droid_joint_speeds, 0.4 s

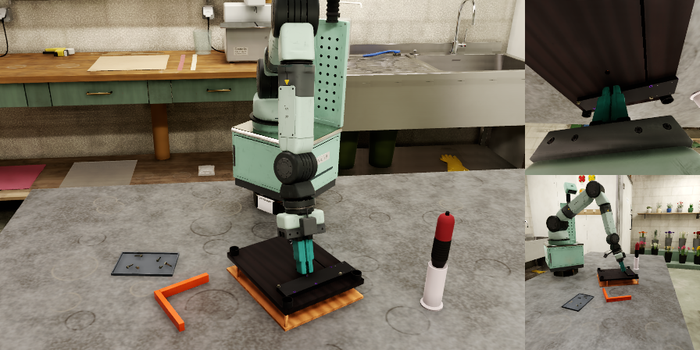R joints -44 50 -1 116 -43 -7 24, 352 320 75, 20 28 -94, -88 47 -4, 6. Camera 1141 840 712, -71 -58 -40, -63 78 0

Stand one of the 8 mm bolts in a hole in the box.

[-0.01, 0.02, -0.01, 0.00, 0.01, -0.01, 0.00, 1.00]
